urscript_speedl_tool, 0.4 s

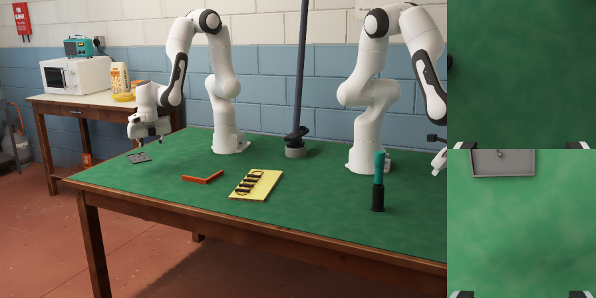R -381 602 2056, 0 100 0, 92 0 40, 80. L 719 599 1489, -33 87 36, 79 5 62, 75. Camera 729, -2 30 95, 100 7 0

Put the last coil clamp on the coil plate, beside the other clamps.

speedl(in_tool([0.000, 0.000, 0.000, 0.00, 0.00, 0.00]), a=5) # right
rq_move(1) # right
speedl(in_tool([-0.155, 0.123, 0.039, 0.01, 0.04, -0.22]), a=5) # left
rq_move(8) # left
